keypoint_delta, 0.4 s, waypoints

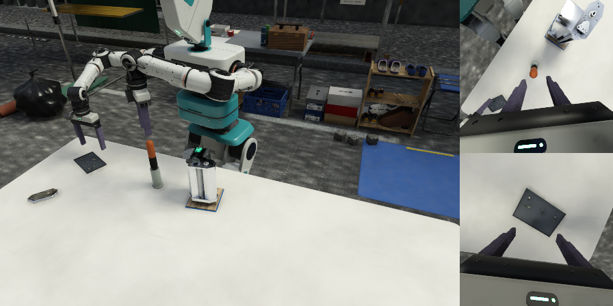R -665 811 1236, 0 100 0, -93 0 38, 110. L -327 597 1013, 0 100 -1, 45 -1 -89, 54. Base. Camera 887, -1 58 82, 100 2 0

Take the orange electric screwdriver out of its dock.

R500500500 L500539510477500493524499508 B500500500
